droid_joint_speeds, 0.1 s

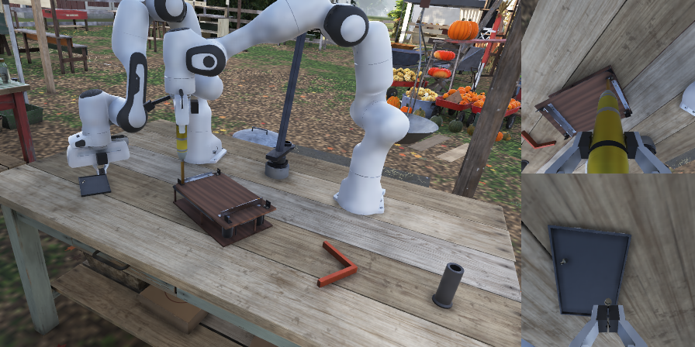R joints -21 16 3 150 -2 14 -77, 467 -488 57, 0 1 -100, -88 48 0, 2. L joints 49 18 8 102 -3 61 10, 410 -170 279, 0 2 -100, -75 -66 -1, 34. Camera 1263 511 648, -82 -38 -43, -45 89 8

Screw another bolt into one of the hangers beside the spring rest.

[0.20, -0.16, -0.11, 0.06, 0.34, 0.11, 1.03, 1.00, 0.00, 0.02, 0.00, 0.00, 0.00, -0.02, 0.00, 1.00]
